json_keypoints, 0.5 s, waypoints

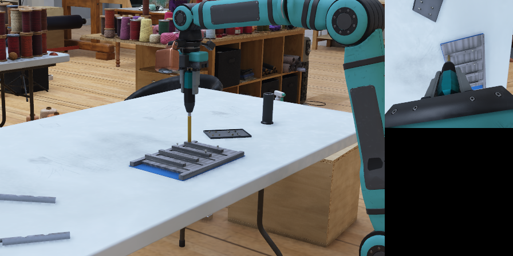R 764 -91 195, -2 0 -100, -100 6 2, 33. Base. Camera -322 1526 572, 54 -81 -25, -83 -56 2
{"arm": {"points": [766.8, -90.5, 315.0, 790.7, -92.3, 194.4, 737.3, -89.1, 195.7]}, "base": [0.0, 0.0, 0.000]}

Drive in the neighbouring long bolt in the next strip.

{"arm": {"points": [766.9, -90.6, 323.0, 785.7, -91.2, 202.5, 742.3, -90.2, 203.6]}}
